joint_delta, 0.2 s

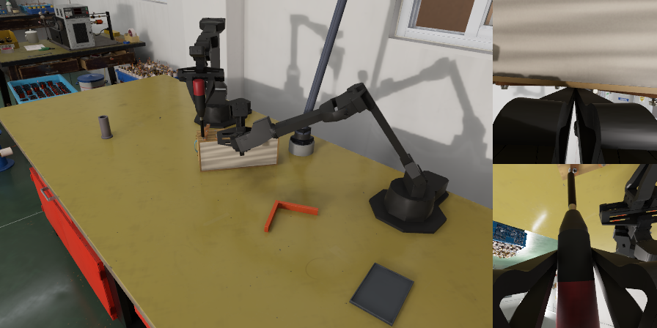R joints 46 -7 102 1 37 -1, 385 -125 269, 50 55 -67, -73 69 2, 35. L joints 49 38 77 78 72 -111, 272 -65 135, -57 -76 -31, 80 -60 -1, 0. Camera 1002 781 664, -58 -64 -50, -74 67 1

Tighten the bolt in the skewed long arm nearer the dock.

R500500500500500500490
